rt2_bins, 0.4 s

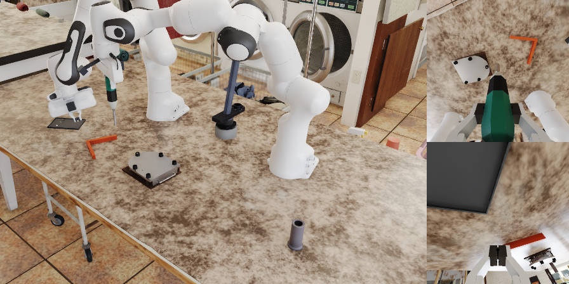R 421 -513 67, 0 35 -94, -80 56 21, 2. L 457 -188 336, 0 0 -100, -32 -95 0, 33. Camera 1308 1005 924, -67 -55 -51, -64 77 2

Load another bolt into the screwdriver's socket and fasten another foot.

0 135 175 139 175 109 152 255 136 110 129 128 128 128 255
